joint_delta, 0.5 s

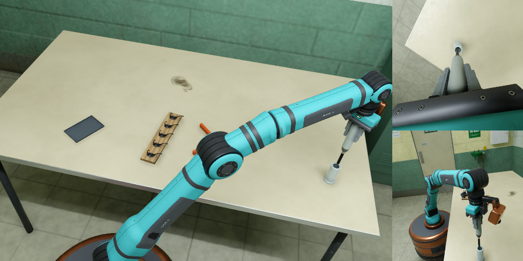R joints 32 34 46 -1 100 -19, 825 -482 262, 0 -1 -100, 22 97 -1, 30. Base. Camera -300 -555 1199, 59 39 -71, 60 -80 5

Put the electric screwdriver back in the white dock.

R500480590502426501471
